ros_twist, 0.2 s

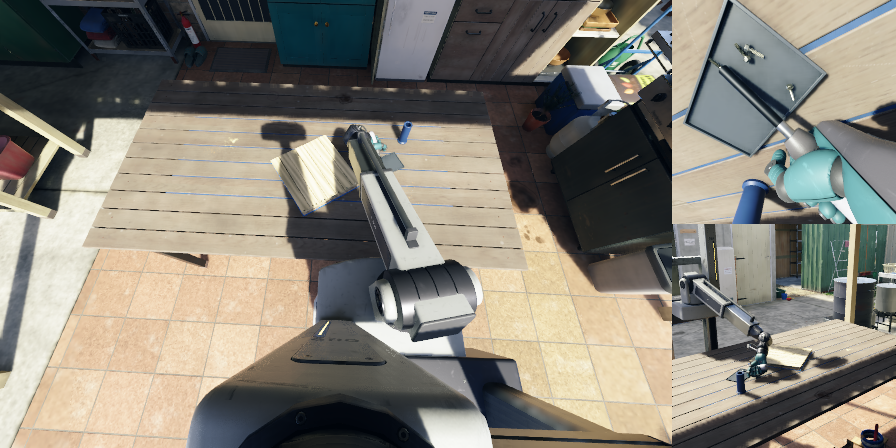R 752 -41 42, 43 -90 -11, 13 18 -98, 0, tips 36 65 102, 18 32 74, 5 29 74, -8 26 68, -20 27 68. Base. Camera 10 173 884, 36 1 -93, 3 -100 0

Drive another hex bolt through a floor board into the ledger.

twist: {linear: {x: -0.001, y: 0.001, z: 0.010}, angular: {x: 0.00, y: 0.00, z: 0.00}}
gripper: {position: 0.000}
thumb: {thumb_x: 0.000, thumb_y: 0.000, thumb_z: 0.000}
index: {index_x: 0.000, index_y: 0.000, index_z: 0.000}
middle: {middle_x: 0.000, middle_y: 0.000, middle_z: 0.000}
ring: {ring_x: 0.000, ring_y: 0.000, ring_z: 0.000}
little: {little_x: 0.000, little_y: 0.000, little_z: 0.000}
cmd_vel: {linear: {x: 0.000, y: 0.000}, angular: {z: 0.00}}
